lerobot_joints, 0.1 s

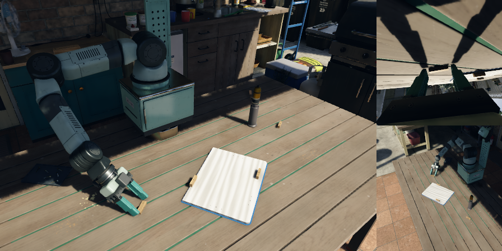R joints 99 90 56 106 -50 26 -69, 369 -283 19, 54 45 -71, -63 77 0, 57. Camera 930 -479 697, -69 47 -55, 56 83 1
{"j1.pos": 98.8, "j2.pos": 90.5, "j3.pos": 56.3, "j4.pos": 105.9, "j5.pos": -49.5, "j6.pos": 26.1, "j7.pos": -69.5, "grip.pos": 61}

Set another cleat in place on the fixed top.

{"j1.pos": 98.8, "j2.pos": 90.5, "j3.pos": 56.3, "j4.pos": 105.9, "j5.pos": -49.5, "j6.pos": 26.1, "j7.pos": -69.5, "grip.pos": 18}
